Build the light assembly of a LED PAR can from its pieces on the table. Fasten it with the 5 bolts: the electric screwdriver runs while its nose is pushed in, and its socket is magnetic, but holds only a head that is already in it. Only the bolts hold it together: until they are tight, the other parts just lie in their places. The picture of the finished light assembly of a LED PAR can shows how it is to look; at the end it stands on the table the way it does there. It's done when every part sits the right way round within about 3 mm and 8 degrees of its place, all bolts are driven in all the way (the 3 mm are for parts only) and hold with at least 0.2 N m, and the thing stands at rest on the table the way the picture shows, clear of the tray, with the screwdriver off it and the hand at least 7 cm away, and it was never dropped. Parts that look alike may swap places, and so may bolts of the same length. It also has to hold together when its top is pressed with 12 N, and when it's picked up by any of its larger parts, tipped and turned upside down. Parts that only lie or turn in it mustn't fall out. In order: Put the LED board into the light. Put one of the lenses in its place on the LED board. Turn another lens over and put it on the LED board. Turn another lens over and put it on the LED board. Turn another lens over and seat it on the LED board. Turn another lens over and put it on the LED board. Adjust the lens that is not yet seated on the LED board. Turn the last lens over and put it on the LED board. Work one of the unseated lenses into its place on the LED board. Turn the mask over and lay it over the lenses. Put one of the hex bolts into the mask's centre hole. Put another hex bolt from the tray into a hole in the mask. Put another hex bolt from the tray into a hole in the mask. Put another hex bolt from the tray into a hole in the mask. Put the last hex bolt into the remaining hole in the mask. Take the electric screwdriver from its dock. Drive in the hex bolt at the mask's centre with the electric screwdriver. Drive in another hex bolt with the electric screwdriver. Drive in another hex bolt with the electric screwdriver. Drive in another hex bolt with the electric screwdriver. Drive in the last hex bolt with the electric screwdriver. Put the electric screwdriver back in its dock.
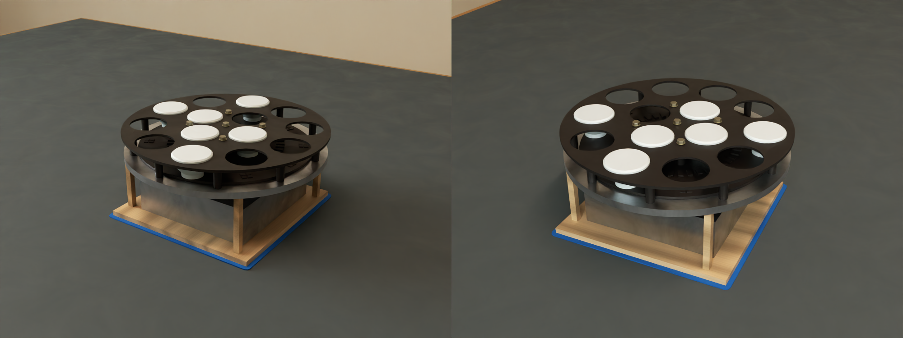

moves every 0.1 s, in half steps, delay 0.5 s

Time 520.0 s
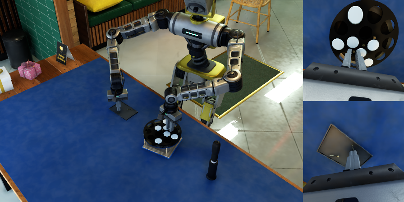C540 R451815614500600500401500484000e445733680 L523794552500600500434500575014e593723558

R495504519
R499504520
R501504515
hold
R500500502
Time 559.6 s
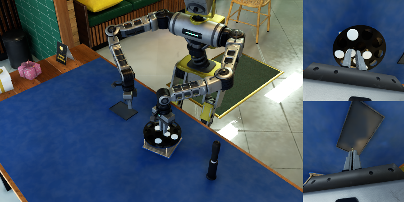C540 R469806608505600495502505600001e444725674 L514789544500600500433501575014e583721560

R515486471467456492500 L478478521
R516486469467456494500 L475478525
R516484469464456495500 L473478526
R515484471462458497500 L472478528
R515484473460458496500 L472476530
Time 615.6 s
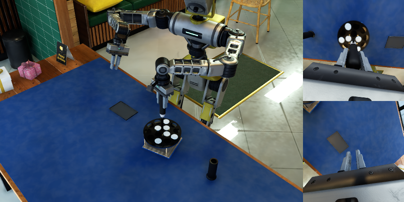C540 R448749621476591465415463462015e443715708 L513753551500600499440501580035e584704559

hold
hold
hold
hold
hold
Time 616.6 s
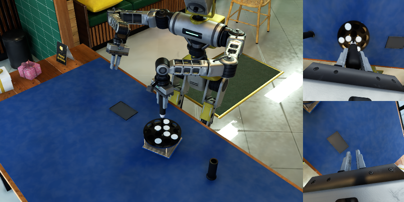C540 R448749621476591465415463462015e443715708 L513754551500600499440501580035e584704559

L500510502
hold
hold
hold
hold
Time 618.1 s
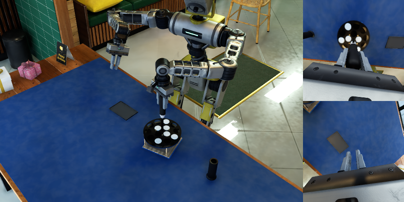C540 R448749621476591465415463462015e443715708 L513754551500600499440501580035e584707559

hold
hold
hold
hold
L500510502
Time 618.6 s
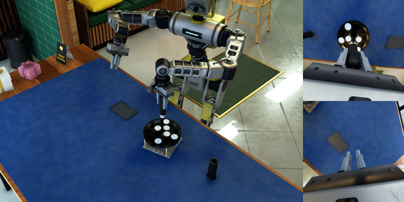C540 R448749621476591465415463462015e443715708 L513755551500600499440501580035e584708559

hold
hold
hold
hold
L500510502
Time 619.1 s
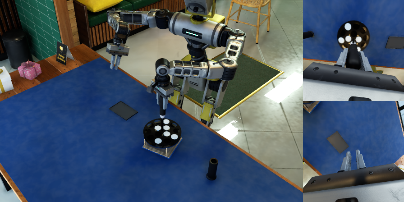C540 R448749621476591465415463462015e443715708 L513755551500600499440501580035e584708559

hold
hold
hold
L500510500
hold
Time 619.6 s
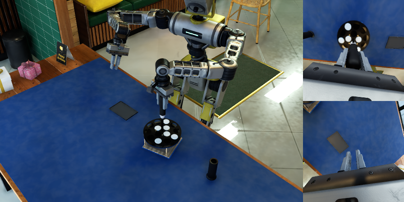C540 R448749621476591465415463462015e443715708 L513755551500600499440501580035e584708559

hold
hold
L500510502
hold
hold
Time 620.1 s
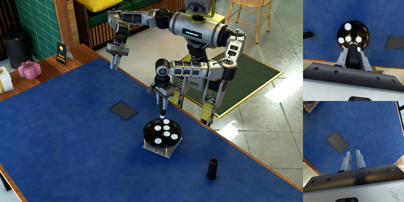C540 R448749621476591465415463462015e443715708 L513755551500600499440501580035e584708559

hold
hold
hold
hold
hold
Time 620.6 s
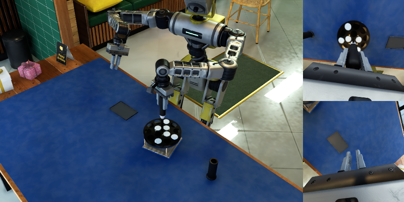C540 R448749621476591465415463462015e443715708 L513755551500600499440501580035e584708559

hold
hold
hold
hold
hold
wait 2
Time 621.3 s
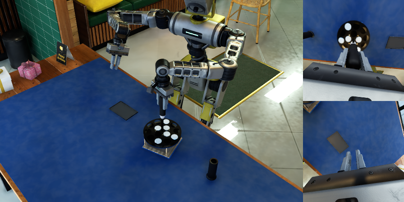C540 R448749621476591465415463462015e443715708 L513755551500600499440501580035e584708559

hold
hold
hold
hold
hold
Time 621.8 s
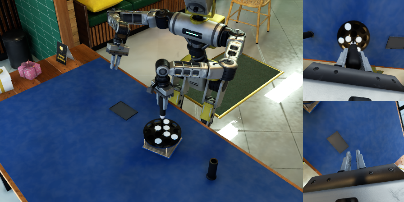C540 R448749621476591465415463462015e443715708 L513755551500600499440501580035e584708559

hold
hold
hold
hold
hold
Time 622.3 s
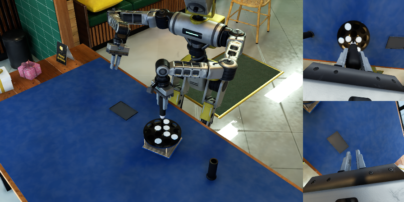C540 R448749621476591465415463462015e443715708 L513755551500600499440501580035e584708559

hold
hold
hold
hold
hold
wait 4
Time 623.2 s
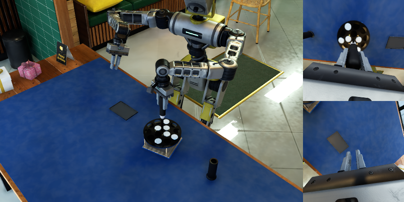C540 R448749621476591465415463462015e443715708 L513755551500600499440501580035e584708559

hold
hold
hold
hold
hold
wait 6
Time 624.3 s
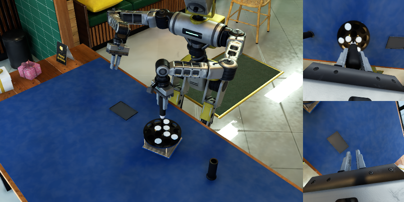C540 R448749621476591465415463462015e443715708 L513755551500600499440501580035e584708559

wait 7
L500506502
L500502502
L500496502
L500488502
L498478501
L494466501
L485470501
L475480500
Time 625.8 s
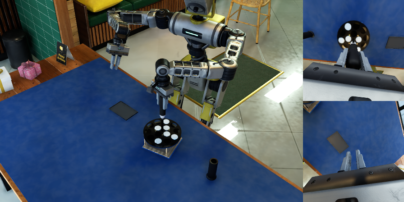C540 R448749621476591465415463462015e443715708 L513755551500600499440501580035e584708559

L469490501
L469498499
L476502498
L486504499
L494502501
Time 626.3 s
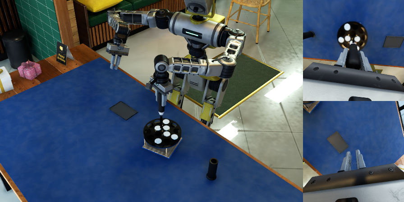C540 R448749621476591465415463462015e443715708 L511749551500600500440500580035e582705560

hold
hold
hold
hold
hold
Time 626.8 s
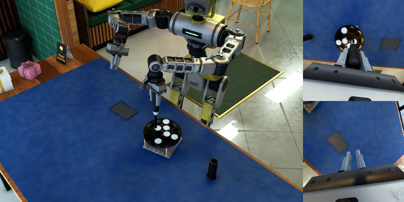C540 R448749621476591465415463462015e443715708 L505749551500600500440500580035e575704563

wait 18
L500500500
L500504500
L500508498
L500508498
L500508500
L500508500
L500508500
L500508500
L500512500
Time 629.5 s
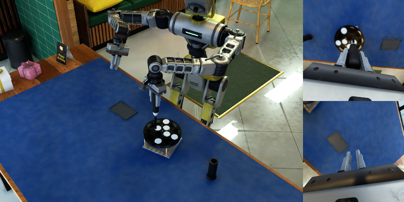C540 R448749621476591465415463462015e443715708 L504751551500600500440500580035e575705563

hold
L500508500
hold
L500508500
L500508500
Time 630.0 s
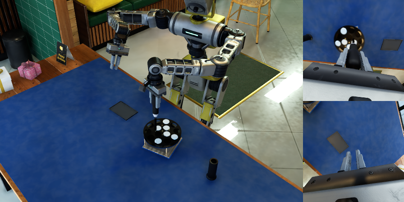C540 R448749621476591465415463462015e443715708 L504753551500600500440500580035e575706563

hold
L500508500
L500510500
hold
hold
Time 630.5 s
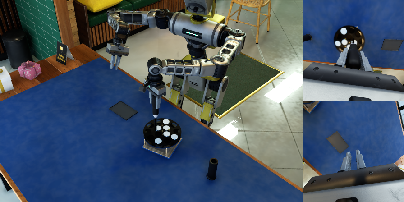C540 R448749621476591465415463462015e443715708 L504753551500600499440501580035e575706563

hold
L500510500
hold
hold
hold
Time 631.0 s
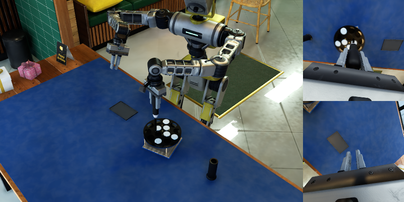C540 R448749621476591465415463462015e443715708 L504754551500600499440501580035e575707563

hold
L500510500
hold
L500510500
hold
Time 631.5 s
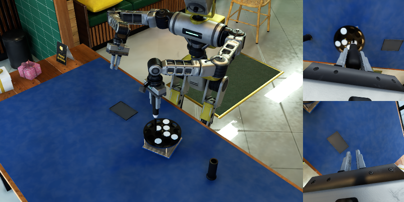C540 R448749621476591465415463462015e443715708 L504754551500600499440501580035e575707563

hold
hold
hold
hold
hold
